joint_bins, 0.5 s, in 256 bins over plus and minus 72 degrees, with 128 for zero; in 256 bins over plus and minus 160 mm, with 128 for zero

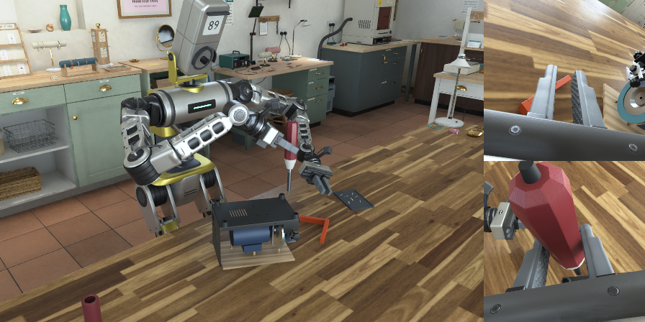R joints 74 28 -58 104 -102 62 3, 492 41 1091, 33 75 -57, 91 -41 0, 33. L joints 21 71 -52 115 -28 -13 -67, 489 233 884, 84 -46 -30, -35 -87 35, 17. Torso joints 392. Base. Camera 1279 -859 1531, -69 62 -38, 67 75 0

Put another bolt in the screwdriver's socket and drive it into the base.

120 154 133 157 112 130 157 55 149 133 111 132 190 87 121 22 128 128 128 128
